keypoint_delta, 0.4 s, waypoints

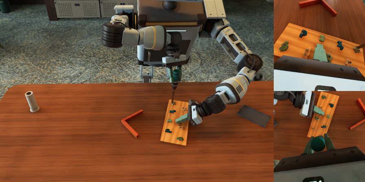R 199 714 983, 12 91 -40, -96 0 -28, 33. L 209 871 837, -75 65 11, 15 1 99, 0. Base. Camera 893, 0 63 78, 100 0 0

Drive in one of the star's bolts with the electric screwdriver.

R500503498468501493531501511 L500511501503503503503504503 B500500500
